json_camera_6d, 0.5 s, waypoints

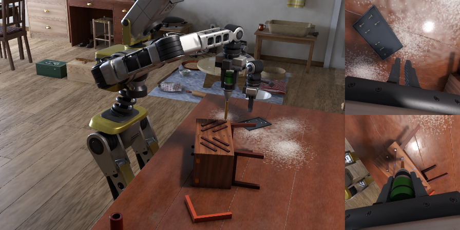R 222 -117 1599, -2 91 42, 86 23 -45, 37. L 373 -30 1942, -3 91 41, -29 38 -88, 12. Base. Camera 885, 2 -91 -41
{"right": {"position": [0.222, -0.117, 1.599], "rotation": [0.505, -0.349, 0.790, 0.863, 0.227, -0.451], "gripper": 0.037}, "left": {"position": [0.373, -0.030, 1.942], "rotation": [0.956, 0.146, -0.255, -0.293, 0.385, -0.875], "gripper": 0.012}, "base": [0.000, 0.000, 0.000]}

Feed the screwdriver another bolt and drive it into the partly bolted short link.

{"right": {"position": [0.222, -0.118, 1.598], "rotation": [0.505, -0.349, 0.789, 0.863, 0.227, -0.451], "gripper": 0.000}, "left": {"position": [0.396, -0.023, 1.965], "rotation": [0.939, -0.119, 0.321, 0.342, 0.392, -0.854], "gripper": 0.012}, "base": [0.000, 0.000, 0.000]}
